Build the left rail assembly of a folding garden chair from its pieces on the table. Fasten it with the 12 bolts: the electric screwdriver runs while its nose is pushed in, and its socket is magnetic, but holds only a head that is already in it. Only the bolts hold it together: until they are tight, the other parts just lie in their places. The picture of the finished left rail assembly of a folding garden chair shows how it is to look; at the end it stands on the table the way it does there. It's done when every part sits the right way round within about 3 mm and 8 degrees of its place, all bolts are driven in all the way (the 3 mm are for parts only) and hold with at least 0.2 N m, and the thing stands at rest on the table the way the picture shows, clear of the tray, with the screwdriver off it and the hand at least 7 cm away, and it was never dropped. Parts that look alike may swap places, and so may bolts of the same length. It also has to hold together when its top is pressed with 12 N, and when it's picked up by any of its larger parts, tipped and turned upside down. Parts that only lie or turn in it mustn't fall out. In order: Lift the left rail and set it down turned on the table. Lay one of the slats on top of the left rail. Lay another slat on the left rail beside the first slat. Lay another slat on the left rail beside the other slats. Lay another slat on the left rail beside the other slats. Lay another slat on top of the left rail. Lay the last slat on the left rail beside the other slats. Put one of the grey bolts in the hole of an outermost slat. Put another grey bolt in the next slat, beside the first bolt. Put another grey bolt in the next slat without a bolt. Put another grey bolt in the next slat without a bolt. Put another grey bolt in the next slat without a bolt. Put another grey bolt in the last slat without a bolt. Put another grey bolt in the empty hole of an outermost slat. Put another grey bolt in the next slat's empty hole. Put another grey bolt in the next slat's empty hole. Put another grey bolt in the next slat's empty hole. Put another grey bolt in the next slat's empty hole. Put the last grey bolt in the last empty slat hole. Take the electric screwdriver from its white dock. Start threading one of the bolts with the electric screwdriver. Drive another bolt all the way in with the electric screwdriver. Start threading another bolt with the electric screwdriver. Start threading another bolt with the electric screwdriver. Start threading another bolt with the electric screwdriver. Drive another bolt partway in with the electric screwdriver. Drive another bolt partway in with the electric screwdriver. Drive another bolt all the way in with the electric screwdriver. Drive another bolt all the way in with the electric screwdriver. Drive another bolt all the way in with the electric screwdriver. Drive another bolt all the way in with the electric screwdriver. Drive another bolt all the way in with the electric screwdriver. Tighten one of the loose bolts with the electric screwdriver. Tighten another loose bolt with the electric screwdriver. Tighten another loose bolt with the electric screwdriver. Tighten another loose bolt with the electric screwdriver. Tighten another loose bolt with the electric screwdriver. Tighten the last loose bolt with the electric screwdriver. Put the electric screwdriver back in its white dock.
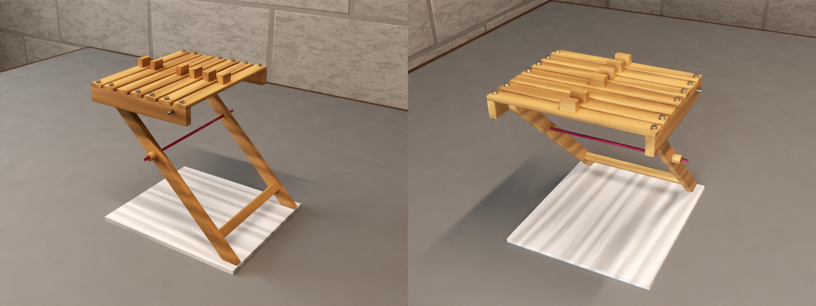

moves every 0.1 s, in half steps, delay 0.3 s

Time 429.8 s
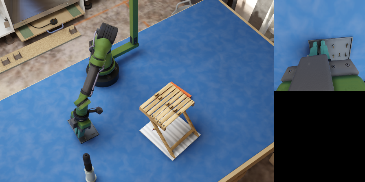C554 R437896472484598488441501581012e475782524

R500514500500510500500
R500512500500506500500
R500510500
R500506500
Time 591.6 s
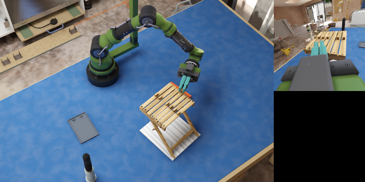C554 R553844498463499407407499537006e517794561

R500504500
R500504500
R502504499
hold
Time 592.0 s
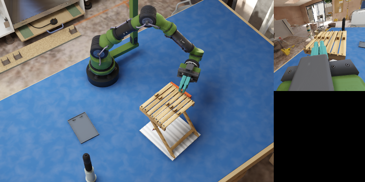C554 R553844498463499407407499537006e517794561

R501502502
hold
R500502500
R500502500
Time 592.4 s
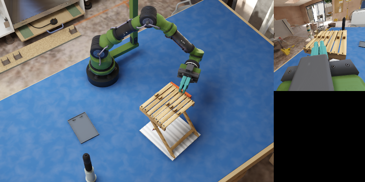C554 R553845498463499407407499537006e517794561

R500502500
hold
R500502500
hold
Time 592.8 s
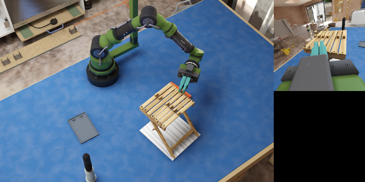C554 R553845498463499407407499537006e517794561

hold
hold
hold
hold
hold
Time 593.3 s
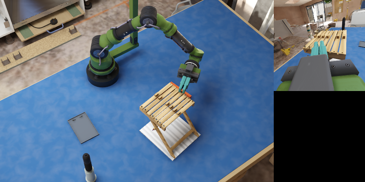C554 R553845498463499407407499537006e517794561

hold
hold
hold
R500502500500500500514
R500502500500500500506
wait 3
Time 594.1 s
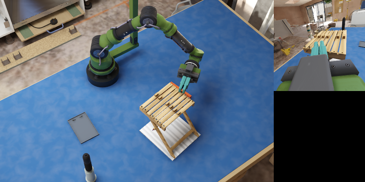C554 R553845498463499407407499537006e518794561

hold
hold
hold
hold
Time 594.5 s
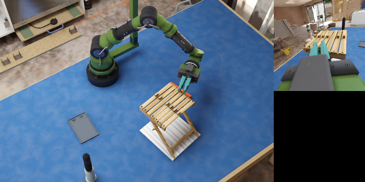C554 R553846498463499407407499537012e518795561

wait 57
R501498502
R504492509
R497482519503502501500
R477470527506510499500
R451464532510522498500
R419472529515532495500
R394482522521540493500
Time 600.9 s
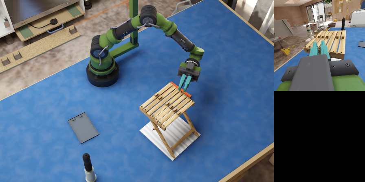C554 R553844500463499407407499537012e517793562

R384492520524544494500
R383498523524546494500
R381504523524546494500
R381510523523550492500
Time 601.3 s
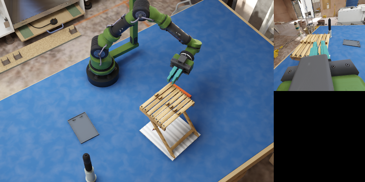C554 R537838506444510418417496556012e508785564

R384518524523554492500
R387526525522556490500
R389534525519560488500
R394542522515564485500
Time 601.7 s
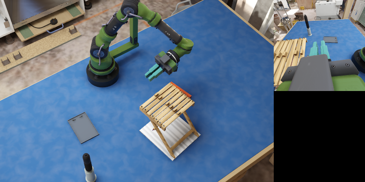C554 R512838511422526444439488579012e497778560

R407546521511566484500
R418546518504566483500
R428548516496566482500
R439548511490566482500
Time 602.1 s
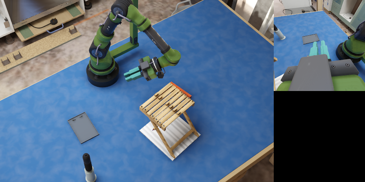C554 R489845516409539486476479595012e488775555

R449546509485564485500
R456546504480562485500
R462544497475562487500
R468540492474562490500
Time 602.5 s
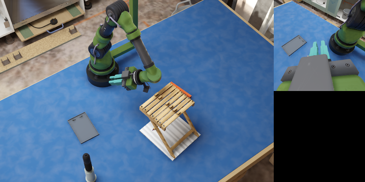C554 R473855519419550529522481596012e484775548

R471538489473562492500
R474534485471560493500
R476532480470560496500
R479530476471560498500e472498490
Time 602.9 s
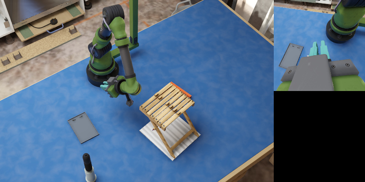C554 R465865519444564552562492578012e480775543

R481528476471562498500
R481526476471562498500
R480526474473562499500
R477526473476562500500
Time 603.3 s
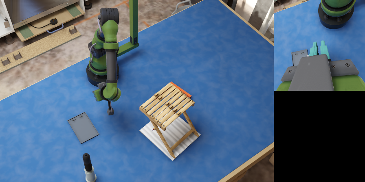C554 R459872515472577557591502542012e475775540

R476528475477564501500
R475528478477564503500
R472528480478564505500
R466528478478564505500
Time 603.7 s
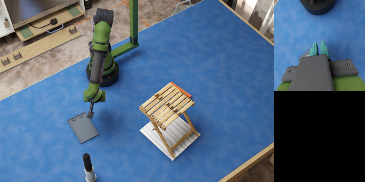C554 R455878510498588547600505496012e471775538

R459528481479564507500
R455530482482560508500e498506486
R461540486484550509500e513516466
R472548490488538507500e522524455
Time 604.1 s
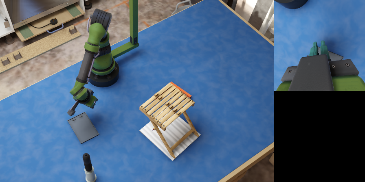C554 R449884505514595529586503449012e468775536

R485540496
R493526499e511518471
R500512500500500500500
hold
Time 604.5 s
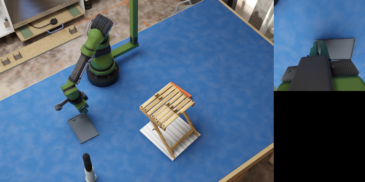C554 R441892502517598513560500420012e470778530

hold
R500500500
hold
hold
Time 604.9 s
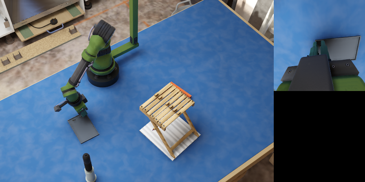C554 R440896502517598512558500419012e471781526

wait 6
R501500502500500500495
R504502505500498500500
R509506505500496500488e511502500
R508510503500496500500
R503512501
R497508497
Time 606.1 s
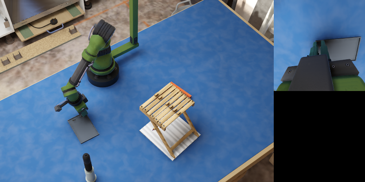C554 R441896502516598512559500419012e471781526

R491504495500500500508
R491496495
R494490496500500500512
R496488495
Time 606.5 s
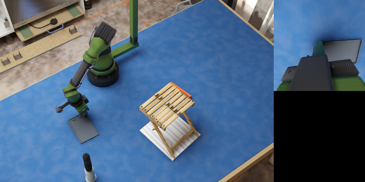C554 R441898502516598512560500420000e472782524

R493490494
hold
R497498499
hold
